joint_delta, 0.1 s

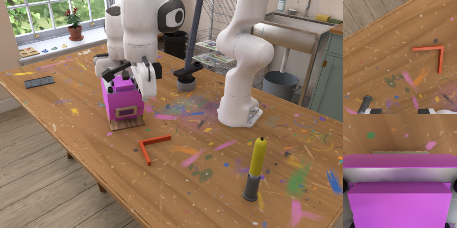R joints 37 11 11 125 -3 44 -195, 432 50 201, 0 0 -100, 91 -42 0, 72. L joints 8 -5 -10 124 -1 61 -29, 578 378 332, 0 0 -100, -46 -89 0, 36. Camera 1031 974 735, -58 -61 -54, -73 69 0

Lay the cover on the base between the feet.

R501500500500500501500508
